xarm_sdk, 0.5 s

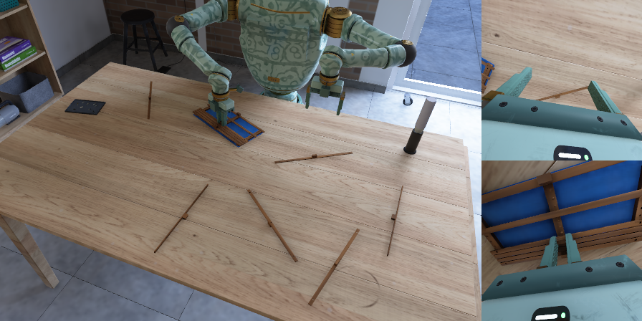R 528 -109 25, -1 0 -100, 45 89 0, 17. L 439 280 133, 0 0 -100, 0 100 0, 110. Base. Camera 1651 402 948, -68 -26 -68, -36 93 1
right.set_servo_cartesian([528.0, -108.8, 24.6, -179.8, -0.8, 153.3])
right.set_gripper_position(130)
left.set_servo_cartesian([438.5, 279.7, 132.7, 179.9, -0.2, -179.9])
left.set_gripper_position(850)
base.move(0.0, 0.0, 0.0)

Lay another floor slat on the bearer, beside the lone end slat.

right.set_servo_cartesian([528.4, -108.9, 24.2, -179.7, -0.7, 153.3])
right.set_gripper_position(246)
left.set_servo_cartesian([438.7, 279.7, 132.6, 179.9, -0.2, -179.9])
